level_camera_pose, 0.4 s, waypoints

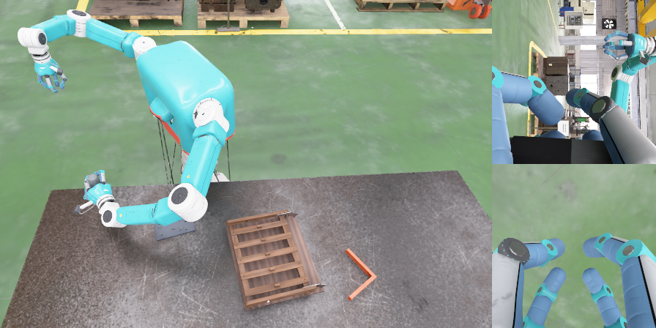R -753 834 1110, -1 100 0, -97 -1 -22, 26, tips 0 -20 123, 20 0 123, 0 20 123, -20 0 123. L -535 955 730, -65 0 76, -54 -71 -46, 6, tips 0 0 123, 19 0 91, 0 -19 91, -19 0 91. Base. Camera 1105, 3 76 65, 100 -4 0
R312709528499600500403499478026t500500500i500500500m500500500r500500500 L366739433435500576446429454006t500500500i500500500m500500500r500500500 B500500500

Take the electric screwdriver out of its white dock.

R312709528499600500403499478027 L366739433435500576446429454000t500501492i480500435m500521433r520500434
